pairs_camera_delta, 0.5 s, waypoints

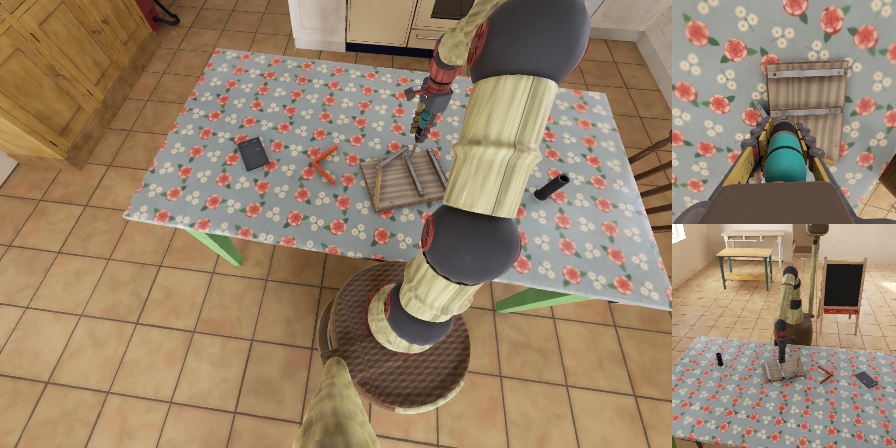R 287 -311 887, 1 41 91, 23 89 -40, 34. Base. Camera 1623, 0 -40 -91

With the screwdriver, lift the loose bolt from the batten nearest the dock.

position x=+0 y=+0 z=+0 rotation rx=+0.4 ry=+0.2 rz=+0.3 grip=-34 | base forward=+0 left=+0 turn_left=+0.0
